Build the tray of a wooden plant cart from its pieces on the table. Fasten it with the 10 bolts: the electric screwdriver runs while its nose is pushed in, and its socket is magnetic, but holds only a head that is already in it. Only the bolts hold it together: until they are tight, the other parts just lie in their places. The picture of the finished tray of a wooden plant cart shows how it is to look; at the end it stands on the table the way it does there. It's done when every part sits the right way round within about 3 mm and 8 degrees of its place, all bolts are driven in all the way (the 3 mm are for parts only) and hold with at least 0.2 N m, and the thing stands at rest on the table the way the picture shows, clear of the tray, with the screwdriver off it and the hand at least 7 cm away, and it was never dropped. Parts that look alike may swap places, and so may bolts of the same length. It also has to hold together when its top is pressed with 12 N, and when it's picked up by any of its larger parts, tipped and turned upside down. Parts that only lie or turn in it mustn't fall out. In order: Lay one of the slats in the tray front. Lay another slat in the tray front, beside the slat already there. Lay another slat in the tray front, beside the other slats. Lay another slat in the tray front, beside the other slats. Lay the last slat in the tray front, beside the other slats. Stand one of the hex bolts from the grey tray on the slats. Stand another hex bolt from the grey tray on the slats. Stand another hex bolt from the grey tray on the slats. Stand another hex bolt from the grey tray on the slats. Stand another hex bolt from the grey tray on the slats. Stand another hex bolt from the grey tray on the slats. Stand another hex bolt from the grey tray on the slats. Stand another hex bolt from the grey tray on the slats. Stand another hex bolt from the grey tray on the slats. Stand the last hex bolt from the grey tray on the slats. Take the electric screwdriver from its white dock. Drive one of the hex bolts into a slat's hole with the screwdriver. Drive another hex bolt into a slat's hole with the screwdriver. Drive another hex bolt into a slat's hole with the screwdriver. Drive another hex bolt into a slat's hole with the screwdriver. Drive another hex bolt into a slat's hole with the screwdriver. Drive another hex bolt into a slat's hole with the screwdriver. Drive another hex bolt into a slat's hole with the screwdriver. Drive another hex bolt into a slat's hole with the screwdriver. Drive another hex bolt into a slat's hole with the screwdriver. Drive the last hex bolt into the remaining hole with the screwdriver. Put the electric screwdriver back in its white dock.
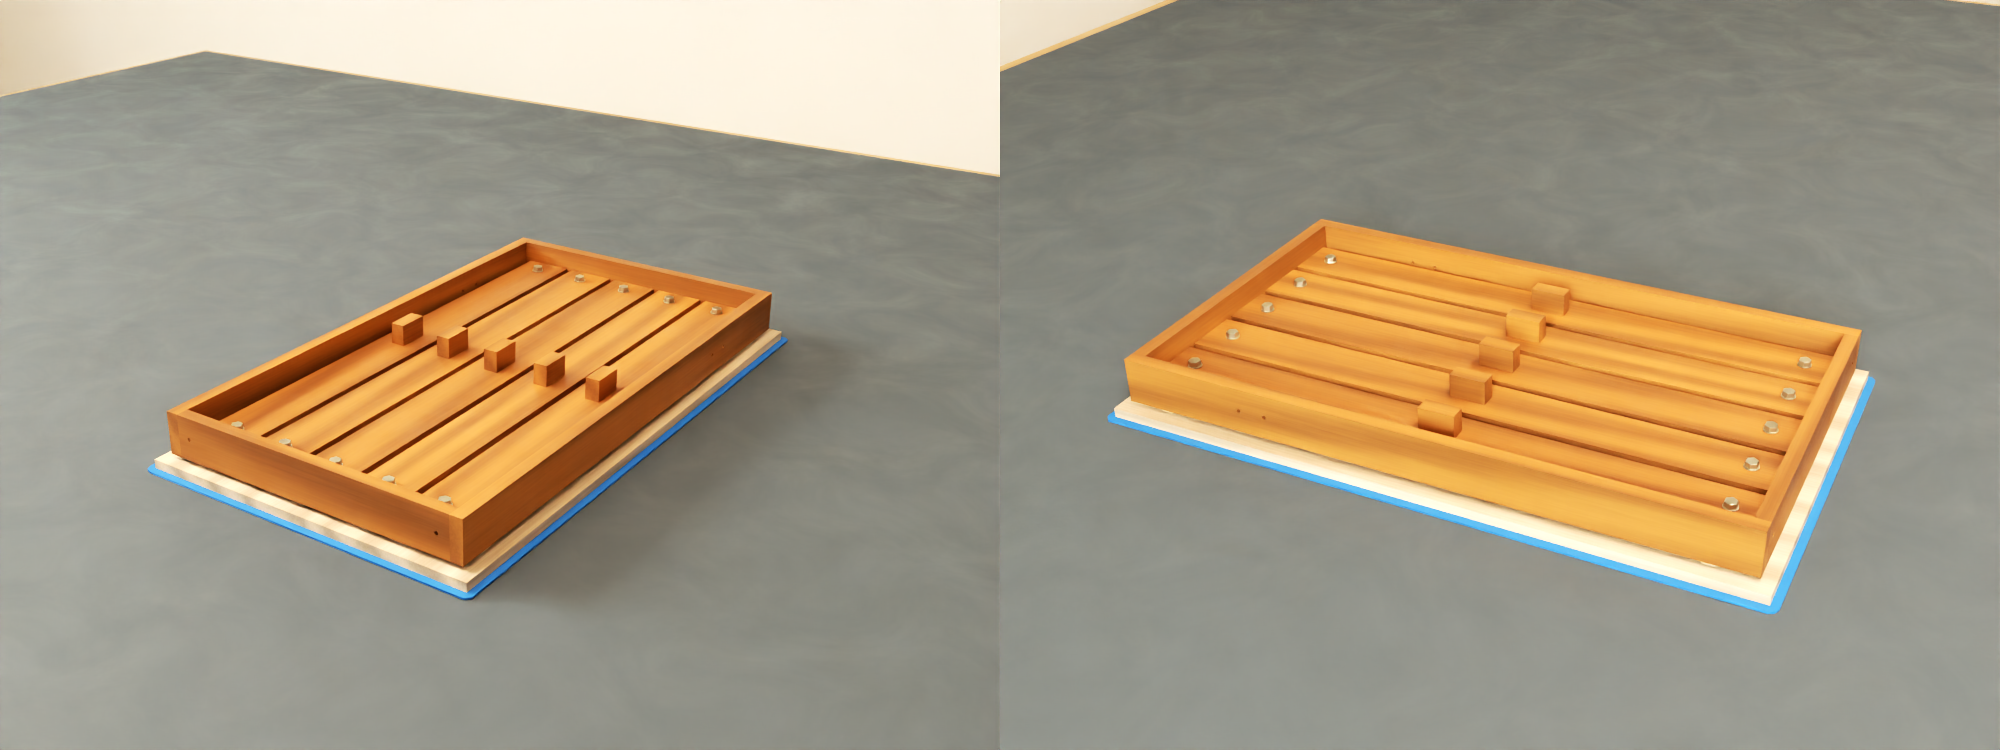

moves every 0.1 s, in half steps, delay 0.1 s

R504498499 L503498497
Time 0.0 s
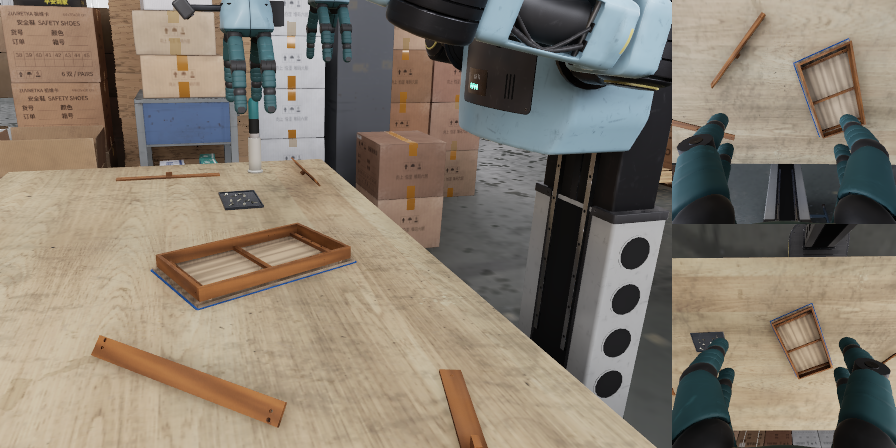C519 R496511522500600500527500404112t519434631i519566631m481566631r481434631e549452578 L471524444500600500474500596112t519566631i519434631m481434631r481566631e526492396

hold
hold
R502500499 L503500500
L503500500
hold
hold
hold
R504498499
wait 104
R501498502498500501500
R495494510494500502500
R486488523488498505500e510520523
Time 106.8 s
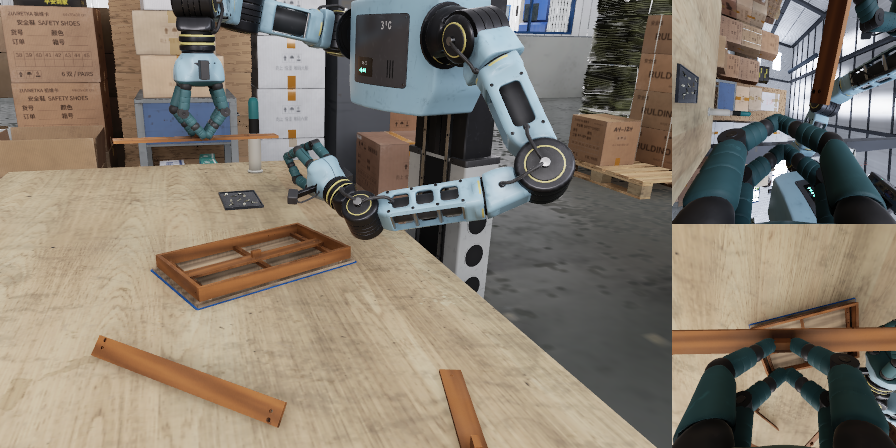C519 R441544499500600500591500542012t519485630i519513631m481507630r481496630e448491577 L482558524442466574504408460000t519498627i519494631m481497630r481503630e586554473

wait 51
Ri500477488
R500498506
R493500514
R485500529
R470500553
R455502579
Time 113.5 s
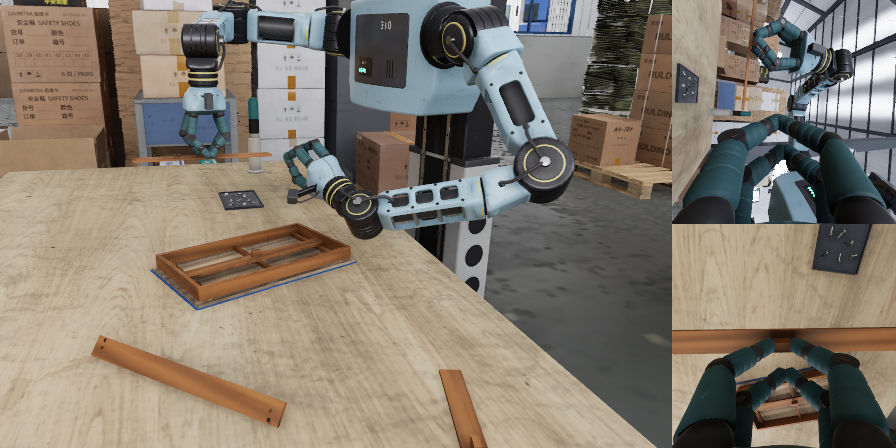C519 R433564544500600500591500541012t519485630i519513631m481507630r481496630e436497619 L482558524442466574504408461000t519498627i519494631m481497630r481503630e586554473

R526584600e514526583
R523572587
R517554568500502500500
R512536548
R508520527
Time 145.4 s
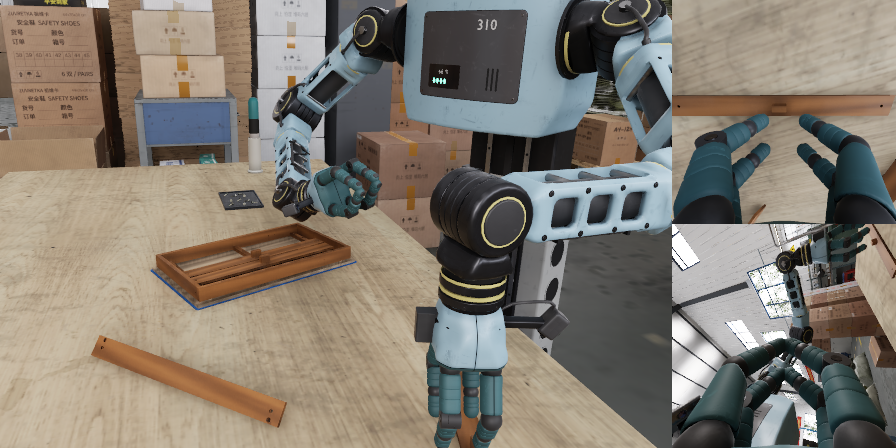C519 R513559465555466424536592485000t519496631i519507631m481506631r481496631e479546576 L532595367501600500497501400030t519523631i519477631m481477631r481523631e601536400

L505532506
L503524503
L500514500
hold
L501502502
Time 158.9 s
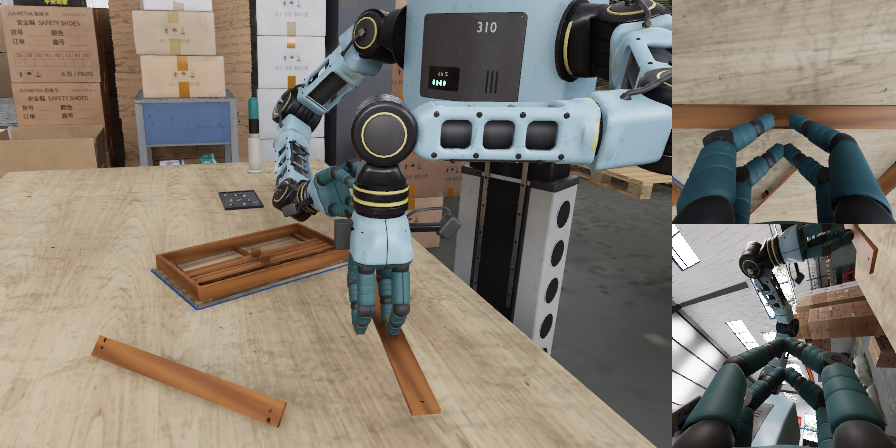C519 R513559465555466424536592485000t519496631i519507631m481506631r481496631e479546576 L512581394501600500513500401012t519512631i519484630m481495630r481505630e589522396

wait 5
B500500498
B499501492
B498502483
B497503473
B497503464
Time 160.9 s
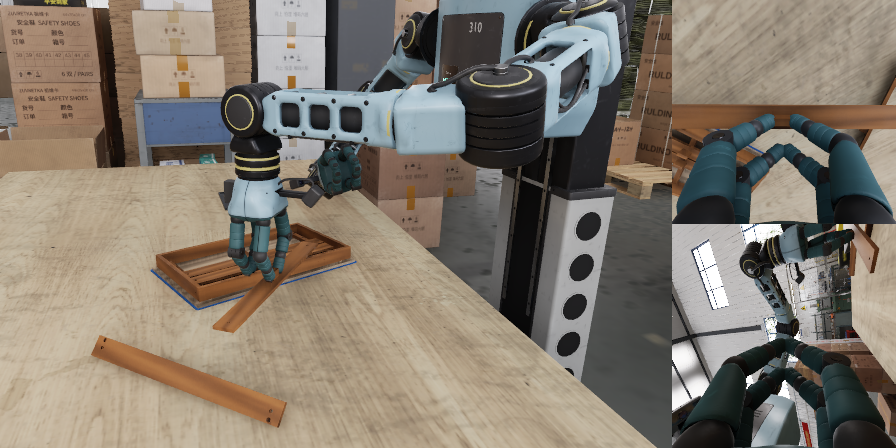C519 R506559498514466407525592470000t519496631i519507631m481506631r481496631e528546612 L472581435501600500466500406012t519512631i519484630m481495630r481505630e542522402

B492508417
B492509419
B493508423
B494507428
B494506434
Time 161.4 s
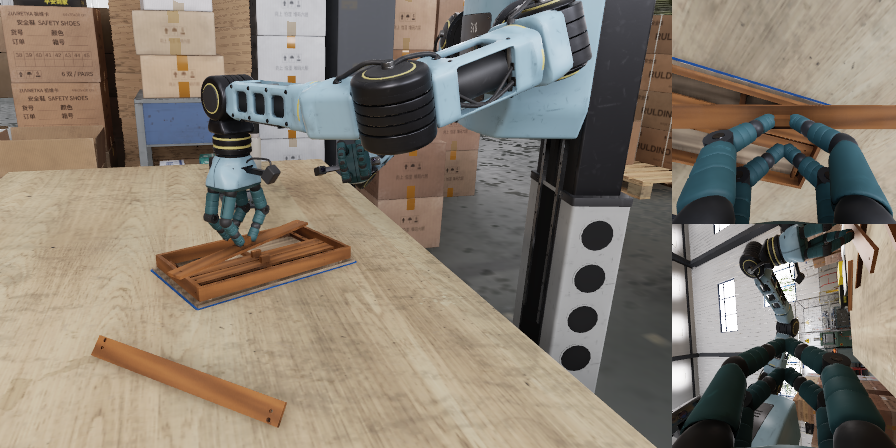C519 R510559519486466407515592464000t519496631i519507631m481506631r481496631e564546622 L459581469501600500440500420012t519512631i519484630m481495630r481505630e516522417

B494506440
B495505447
B496505456
B497504465
B498502475
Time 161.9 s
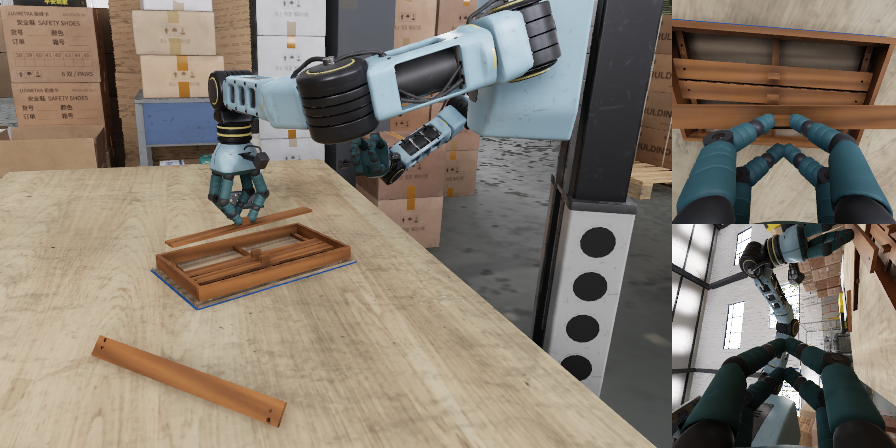C519 R516559533467466412507592462000t519496631i519507631m481506631r481496631e591546622 L456581494501600500425500434012t519512631i519484630m481495630r481505630e501522431

B499501484
hold
hold
hold
hold
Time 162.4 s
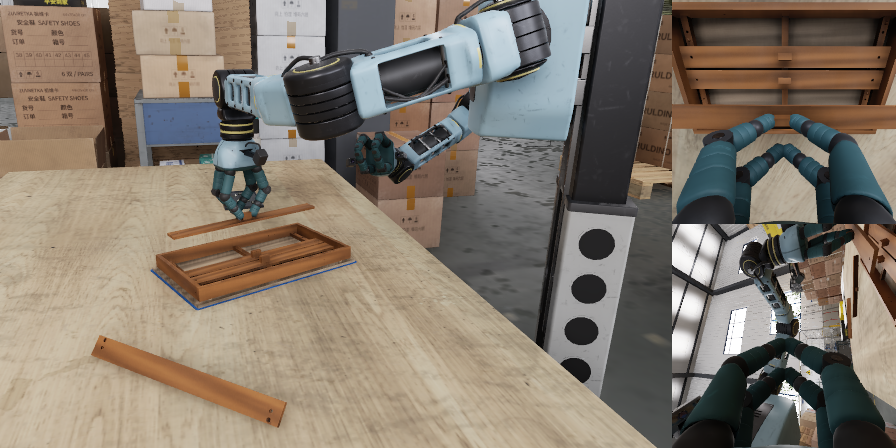C519 R518559536462466414505592462000t519496631i519507631m481506631r481496631e597546621 L456581500501600500421500438012t519512631i519484630m481495630r481505630e497522435

hold
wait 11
L502500499
L503506497
L503514497
L505524496
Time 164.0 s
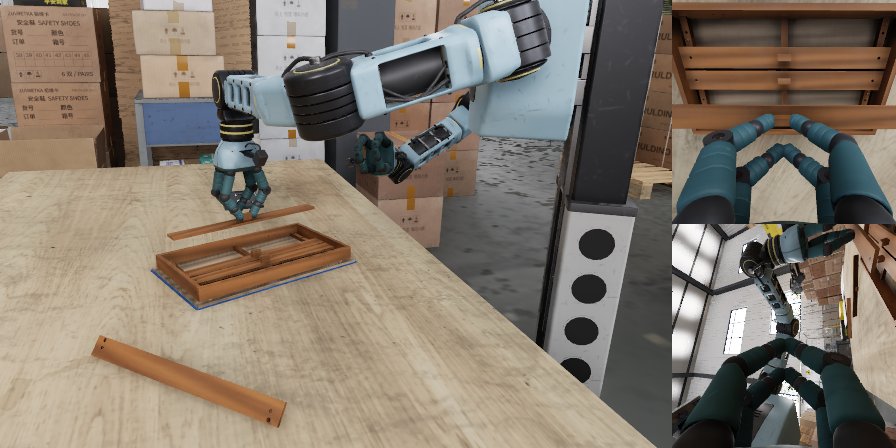C519 R518559536462466414505592462000t519496631i519507631m481506631r481496631e597546621 L456582500501600500421500438012t519512631i519484630m481495630r481505630e497523435

L505528496
L503528497
L504522499
L503512500
hold
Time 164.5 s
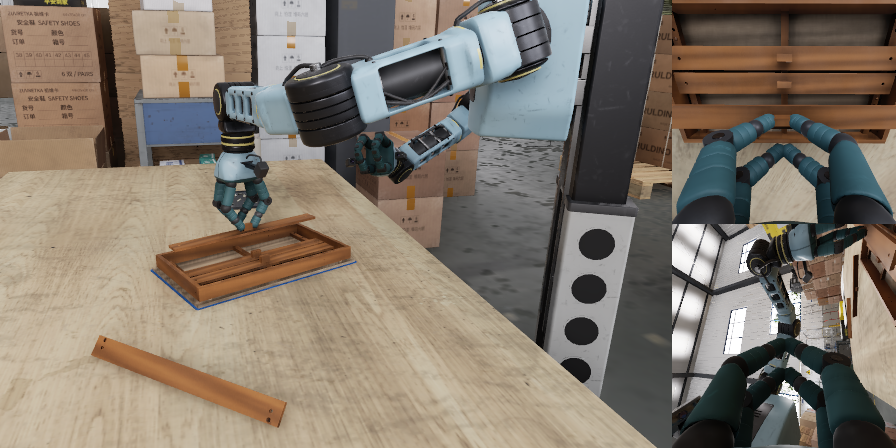C519 R518559536462466414505592462000t519496631i519507631m481506631r481496631e597546621 L457587500501600500421500438012t519512631i519484630m481495630r481505630e498524435

hold
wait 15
L502502499502498499500
L500512497506498495500
L500520494509498492500
L498524494508500491500
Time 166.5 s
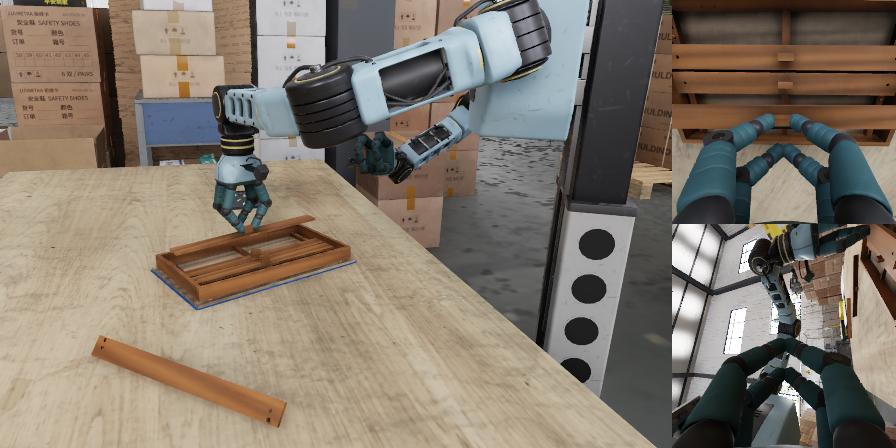C519 R518559536462466414505592462000t519496631i519507631m481506631r481496631e597546621 L457588500502600501422502438012t519512631i519484630m481495630r481505630e498525435

L498524494506500492500
L498520494
L498516494502500499500
L499514496498500504500
L500514500495500507500
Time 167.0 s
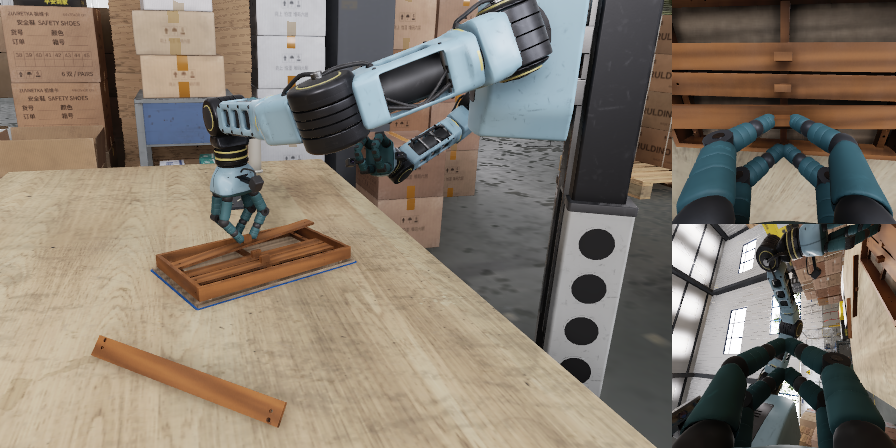C519 R518559536462466414505592462000t519496631i519507631m481506631r481496631e597546621 L456592499506600504422508438012t519512631i519484630m481495630r481505630e499527435

L501516502494500511500
L501516502492500509500
L503514500494500508500
L502512499495500507500
L502510499
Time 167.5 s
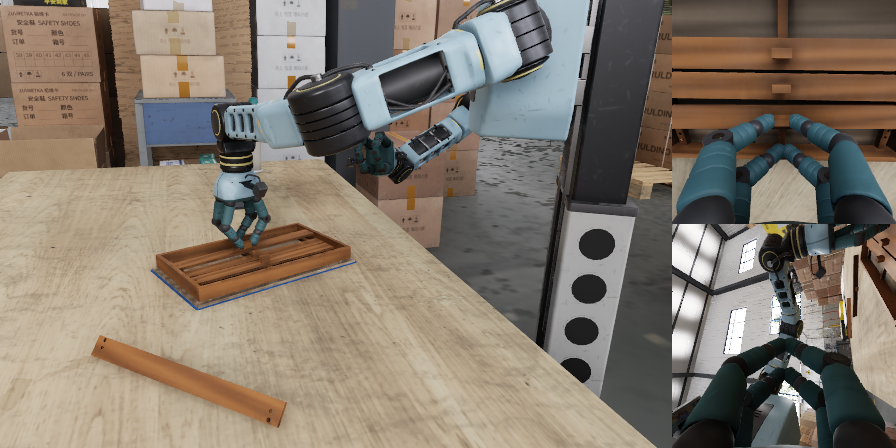C519 R518559536462466414505592462000t519496631i519507631m481506631r481496631e597546621 L456596499501600500422501438012t519511630i519484630m481495630r481505630e499528436

L502508499
L502506499
L502506499
hold
Lt500492497i500514495m500512494r500488494
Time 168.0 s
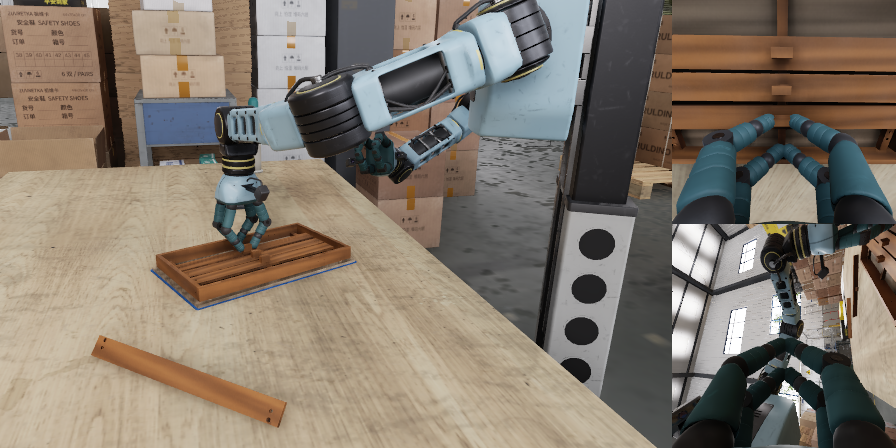C519 R518559536462466414505592462000t519496631i519507631m481506631r481496631e597546621 L456597499499600499422499438011t519512631i519484630m481495630r481505630e499528436

Lt500499499i500502499m500502499r500498499
Lt500502500i500498500m500498500r500502500
Lt500504500i500496500m500496500r500504500
Lt500508500i500492500m500489500r500511500
Lt500511501i500489501m500487501r500513501
Lt500510501i500488501r500511501
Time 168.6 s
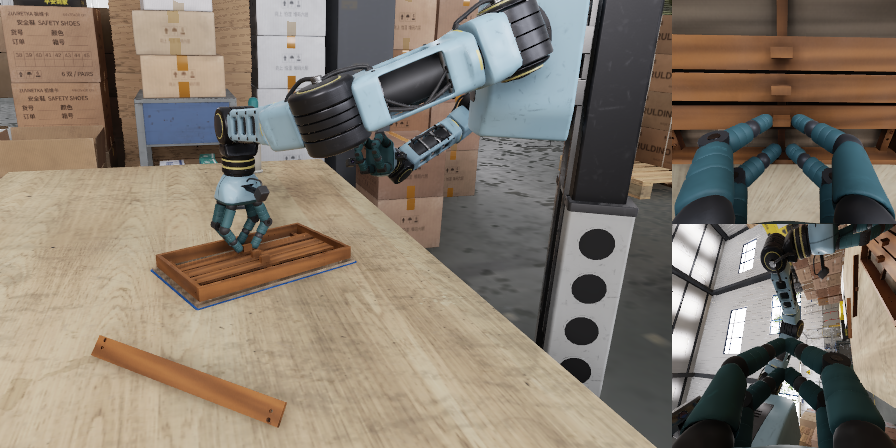C519 R518559536462466414505592462000t519496631i519507631m481506631r481496631e597546621 L456597499499600499422499438018t519515630i519481630m481490630r481510630e499528436

Ri500478487 Lr500507501
L502500499t500504500i500491501m500497500r500504500
L502496499t500502500i500496501m500498500
L502486499t500499500i500502501
L503466500t500497500
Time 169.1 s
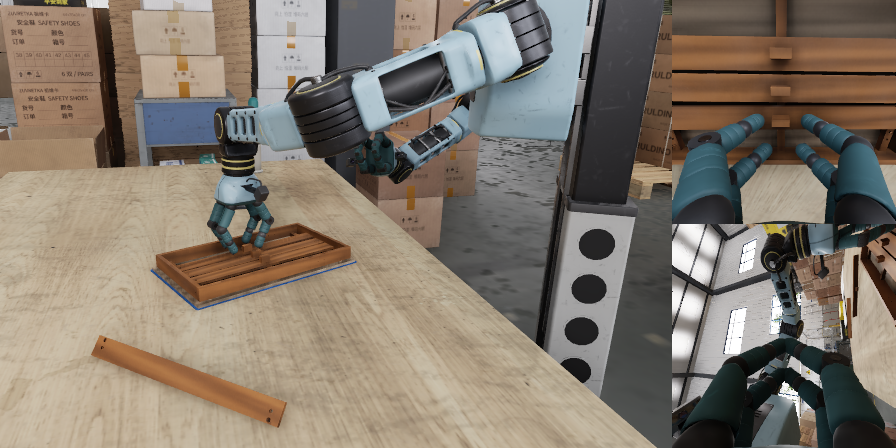C519 R518559536462466414505592462000t519497630i519505631m481505630r481497630e597546621 L456597499500600499422499438038t519525631i519471630m481479631r481522631e499528436

L503448500i500504500
L503444500i500505500
L502454499t500497499i500505499m500506498r500494498
Lt500499500i500503500m500499500r500501500
L502486499m500499500r500501500
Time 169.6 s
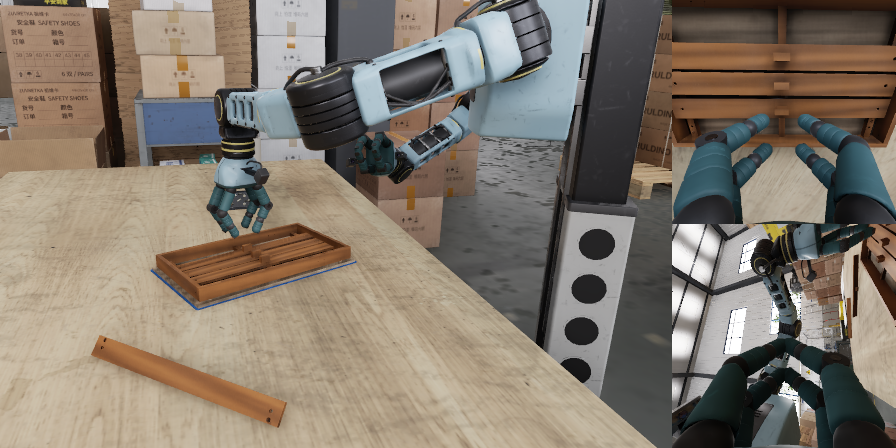C519 R518559536462466414505592462000t519497630i519505631m481505630r481497630e597546621 L456588499499600499422499438027t519521630i519478631m481480630r481520630e498525435

Lt500501501
hold
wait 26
L503500500t500501499i500499500m500498500r500501500
L501506502t500501499
L501516502t500501500
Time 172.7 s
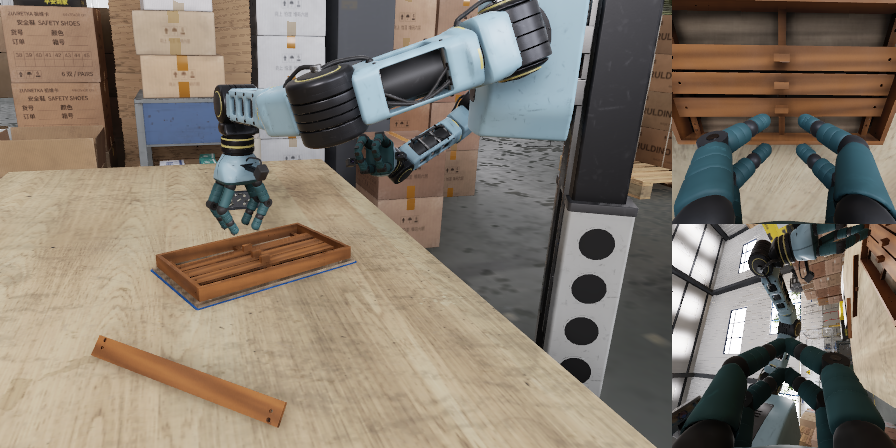C519 R518559536462466414505592462000t519497630i519505631m481505630r481497630e597546621 L456588499499600499422499438028t519522631i519478631m481478631r481522631e498525435

L501528502502498499500
L503538503
L503542503
L501538502
L503530500
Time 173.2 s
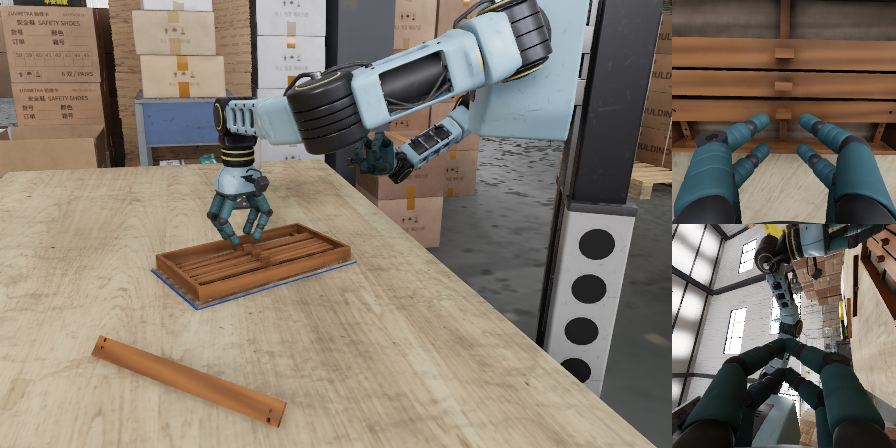C519 R518559536462466414505592462000t519497630i519505631m481505630r481497630e597546621 L456594500500600500422500437030t519523631i519477631m481477631r481522631e499527436

L503520500500500500500
hold
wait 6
Li500499500
L502500499t500495500i500504500m500504500r500496500
L503500497
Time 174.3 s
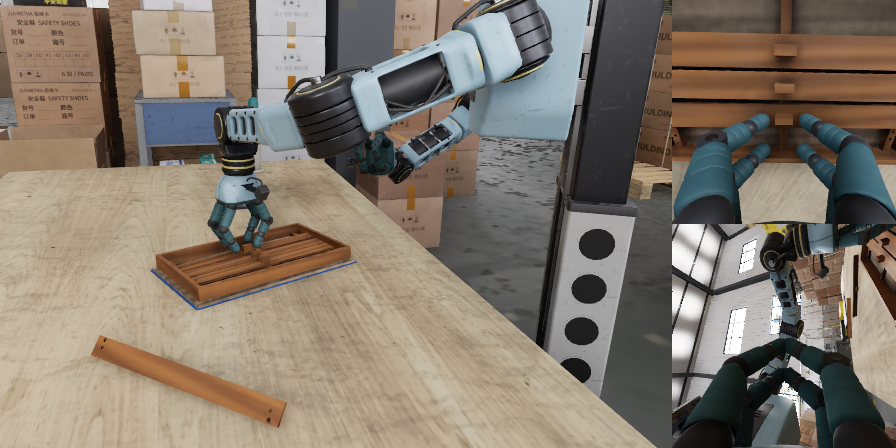C519 R518559536462466414505592462000t519497630i519505631m481505630r481497630e597546621 L456597500500600500422500437030t519523631i519477631m481477631r481522631e499529437

Lt500495500m500504500
Lt500495500i500504500m500504500r500496500
Lt500495500i500504500m500504500r500496500
Lt500495500i500504500m500504500
Lt500495500i500504500m500504500r500496500
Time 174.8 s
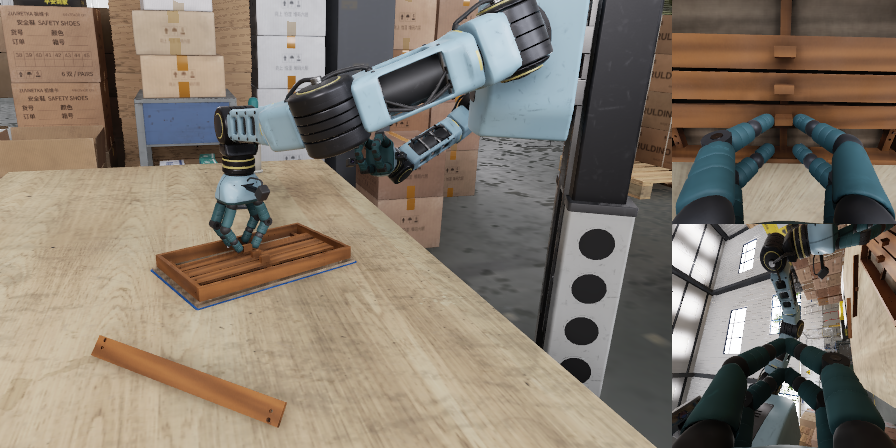C519 R518559536462466414505592462000t519497630i519505631m481505630r481497630e597546621 L456597500500600500422500437017t519516631i519483631m481482631r481517631e499528437

Lt500500499i500499500m500504500r500496500
Lt500500499m500504500
Lm500504501r500496501
Lm500504500r500496500
L502498499t500501500m500505500r500496500
